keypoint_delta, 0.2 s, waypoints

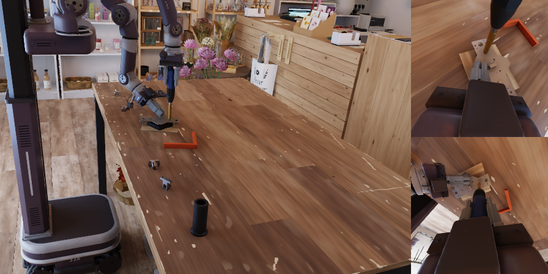R -113 461 1595, 0 100 0, 99 0 -15, 33. L -157 614 1629, 73 57 -37, -45 0 -89, 4. Base. Camera 1426, 3 40 91, 100 -7 0

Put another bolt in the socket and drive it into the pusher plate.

R500502500510500499490500502 L500502500496502497500502505 B500500500
